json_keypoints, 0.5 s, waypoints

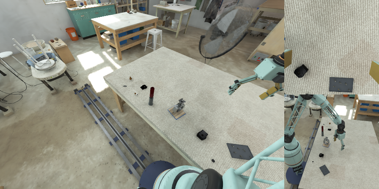R 595 -343 317, 0 0 -100, 0 -100 0, 176. Base. Head 12 50. Camera 55 225 820, 63 13 -77, 21 -98 0
{"arm": {"points": [595.2, -342.8, 437.2, 595.0, -244.7, 317.4, 595.1, -440.6, 317.1]}, "base": [0.0, 0.0, 0.000], "head": [0.210, 0.874]}

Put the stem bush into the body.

{"arm": {"points": [638.9, -237.1, 440.7, 632.2, -143.9, 321.1, 648.2, -329.1, 320.4]}, "base": [0.2, 0.2, 0.000]}
